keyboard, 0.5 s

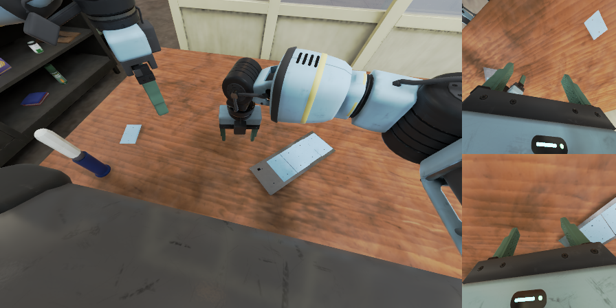R 24 405 317, -1 100 8, 100 1 -1, 84. L -165 210 280, 0 100 0, -54 0 84, 98. Base. Camera 1241, 0 85 53, 100 0 0

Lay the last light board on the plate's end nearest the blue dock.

B -5 88 0.0
